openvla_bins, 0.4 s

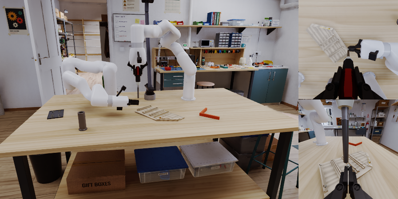R -94 19 1261, 98 5 20, 18 29 -94, 2. L -73 -176 1208, 0 96 29, -98 5 -16, 28. Camera 1245, 0 -96 -30

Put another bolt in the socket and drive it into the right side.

129 128 128 128 128 128 1 128 128 128 128 128 128 0
